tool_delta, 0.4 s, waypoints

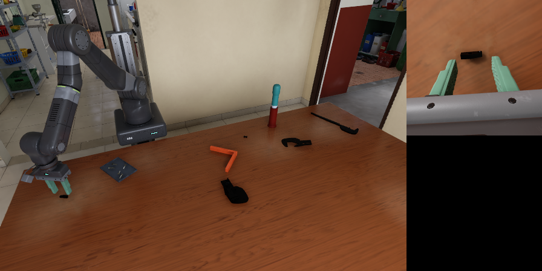R -581 672 676, 0 100 1, -99 0 14, 49. Base. Camera 703, -2 55 84, 100 4 0

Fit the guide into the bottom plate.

R502497509 B500500500
